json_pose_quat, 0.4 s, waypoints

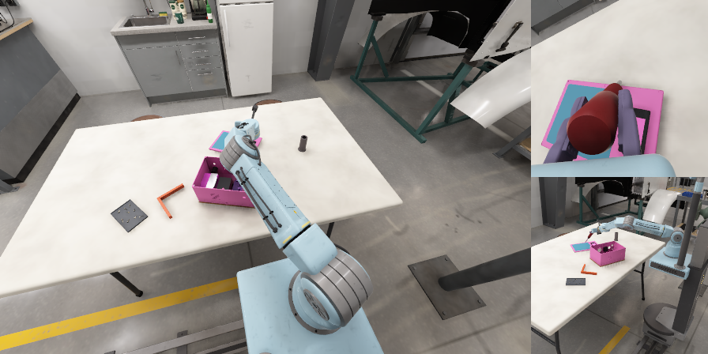R 894 21 913, 86 -15 -49, -22 -97 -9, 34. Base. Camera 14 165 1561, 61 -16 -78, -25 -97 0
{"arm": {"position": [0.894, 0.021, 0.913], "rotation": [0.018, 0.854, -0.120, 0.506], "gripper": 0.034}, "base": [0.000, 0.000, 0.000]}

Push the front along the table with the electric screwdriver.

{"arm": {"position": [0.886, 0.034, 0.911], "rotation": [0.014, 0.862, -0.120, 0.493], "gripper": 0.000}}
